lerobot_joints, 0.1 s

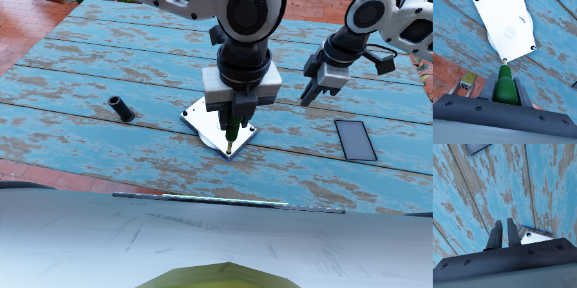R joints 76 52 -79 109 82 -93 -25, 420 -218 897, 0 0 -100, -99 16 0, 12. L joints 104 12 -97 116 101 -80 -65, 291 -19 952, -1 -1 -100, 21 -98 1, 34. Torso joints 382. Base. Head 4 64. Camera 101 4 1233, 44 3 -90, 7 -100 0
{"right_j1.pos": 76.4, "right_j2.pos": 52.5, "right_j3.pos": -79.1, "right_j4.pos": 109.3, "right_j5.pos": 82.4, "right_j6.pos": -92.7, "right_j7.pos": -25.1, "right_grip.pos": 11, "left_j1.pos": 103.9, "left_j2.pos": 12.1, "left_j3.pos": -97.0, "left_j4.pos": 116.4, "left_j5.pos": 101.2, "left_j6.pos": -80.0, "left_j7.pos": -65.2, "left_grip.pos": 31, "t1.pos": 381.7, "forward.pos": 0.0, "left.pos": 0.0, "turn_left.pos": 0.0, "pan.pos": 4.0, "tilt.pos": 64.1}

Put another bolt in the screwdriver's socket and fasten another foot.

{"right_j1.pos": 76.4, "right_j2.pos": 52.3, "right_j3.pos": -79.1, "right_j4.pos": 109.4, "right_j5.pos": 82.4, "right_j6.pos": -92.8, "right_j7.pos": -24.8, "right_grip.pos": 11, "left_j1.pos": 104.6, "left_j2.pos": 12.5, "left_j3.pos": -95.9, "left_j4.pos": 116.4, "left_j5.pos": 102.4, "left_j6.pos": -80.7, "left_j7.pos": -65.4, "left_grip.pos": 0, "t1.pos": 381.5, "forward.pos": -0.1, "left.pos": 0.0, "turn_left.pos": 0.0, "pan.pos": 4.1, "tilt.pos": 64.0}
